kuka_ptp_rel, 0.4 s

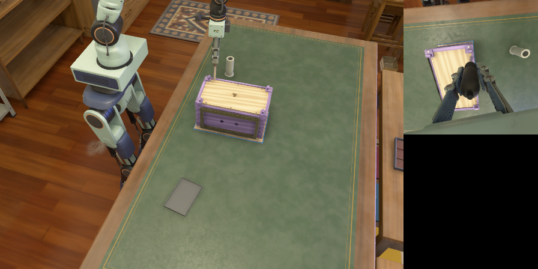R joints -15 19 10 115 -5 47 17, 415 170 1053, -1 -1 -100, -20 98 -1, 30. Torso joints 447. Base. Camera 738 -1001 2000, -20 60 -77, 95 31 -1

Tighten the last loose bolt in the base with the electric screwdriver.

PTP_REL {A1 0.05, A2 -0.03, A3 -0.01, A4 0.01, A5 0.01, A6 0.02, A7 -0.06}
GRIP(0.3)
